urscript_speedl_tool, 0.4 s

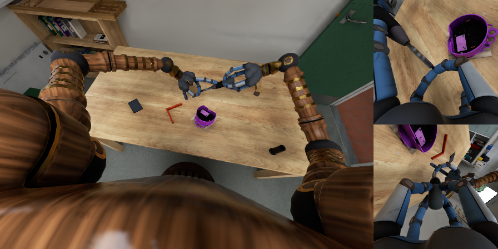R 239 564 543, -80 58 14, -50 -78 39, 30, tips 0 -26 178, 24 -1 177, 0 24 178, -25 0 178. L 92 684 569, 73 67 -13, -18 0 -98, 0, tips 0 8 162, 136 0 166, 0 -8 163, -135 0 166. Base. Camera 830, 0 90 43, 100 0 0

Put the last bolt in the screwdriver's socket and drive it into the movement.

speedl(in_tool([0.002, 0.000, 0.000, 0.00, -0.01, -0.10]), a=5) # right
rq_move(235) # right
set_thumb([0.000, 0.000, 0.000]) # right
set_index([0.000, 0.000, 0.000]) # right
set_middle([0.000, 0.000, 0.000]) # right
set_ring([0.000, 0.000, 0.000]) # right
speedl(in_tool([0.013, 0.002, 0.004, 0.00, 0.00, 0.00]), a=5) # left
rq_move(255) # left
set_thumb([0.000, 0.000, 0.000]) # left
set_index([0.000, 0.000, 0.000]) # left
set_middle([0.000, 0.000, 0.000]) # left
set_ring([0.000, 0.000, 0.000]) # left
set_base([0.000, 0.000, 0.000])
